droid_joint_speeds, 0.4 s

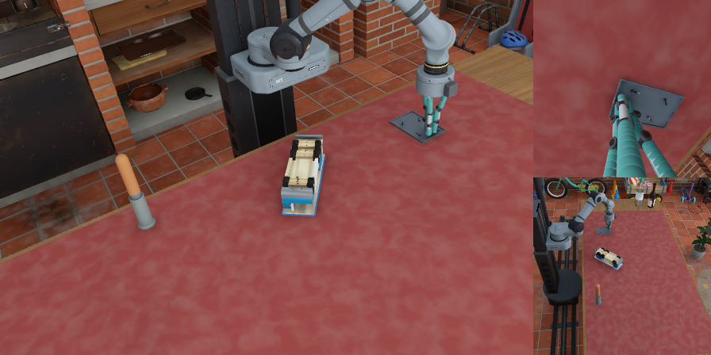R joints 0 -43 46 92 -13 48 59, 519 282 22, 1 0 -100, -47 -88 0, 8. Torso joints 677. Base. Camera 1435 -639 906, -72 29 -63, 46 88 -13

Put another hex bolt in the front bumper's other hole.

[-0.01, 0.04, 0.02, -0.06, -0.01, 0.05, -0.04, 0.93, 0.000, 0.000, 0.000, 0.000]
